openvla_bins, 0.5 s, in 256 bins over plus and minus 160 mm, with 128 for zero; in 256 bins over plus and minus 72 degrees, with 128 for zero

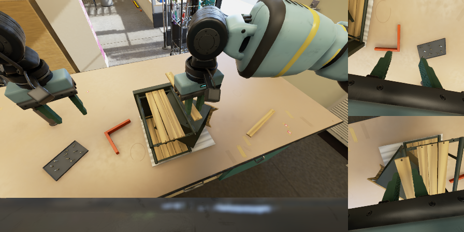R 59 -23 410, 0 61 79, -93 30 -23, 25. L -298 -5 386, 0 62 79, -87 39 -30, 56. Base. Head 0 52. Camera 571, 0 -62 -79

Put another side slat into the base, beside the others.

128 128 128 128 128 128 35 128 128 128 128 128 128 129 114 176 124 128 128
